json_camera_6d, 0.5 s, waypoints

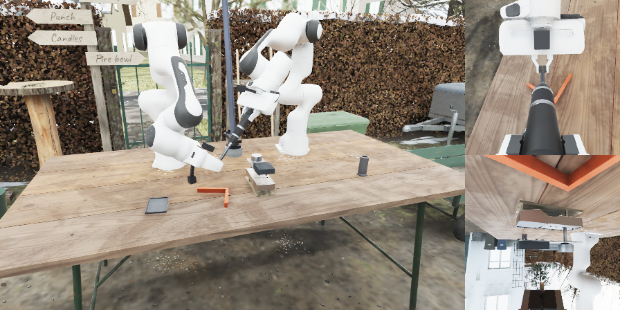R -61 29 1121, 73 32 60, -53 -29 80, 2. L 57 -147 1136, -54 84 -5, -52 -28 81, 33. Camera 575, 0 -94 -34
{"right": {"position": [-0.061, 0.029, 1.121], "rotation": [-0.431, 0.902, 0.036, -0.531, -0.286, 0.798], "gripper": 0.002}, "left": {"position": [0.057, -0.147, 1.136], "rotation": [-0.668, -0.459, -0.585, -0.516, -0.281, 0.809], "gripper": 0.033}}

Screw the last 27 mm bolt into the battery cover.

{"right": {"position": [-0.063, 0.025, 1.119], "rotation": [-0.546, 0.835, -0.068, -0.531, -0.282, 0.799], "gripper": 0.000}, "left": {"position": [0.055, -0.147, 1.135], "rotation": [-0.667, -0.462, -0.585, -0.517, -0.279, 0.809], "gripper": 0.000}}
